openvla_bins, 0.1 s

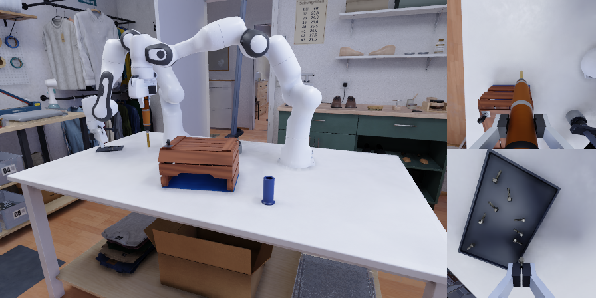R -714 -24 1562, 10 93 36, 63 22 -74, 2. L -349 -198 1178, -1 96 29, 17 -29 94, 31. Camera 468, -1 -96 -29

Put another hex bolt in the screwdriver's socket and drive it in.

141 127 115 136 140 120 10 128 128 128 128 128 128 0
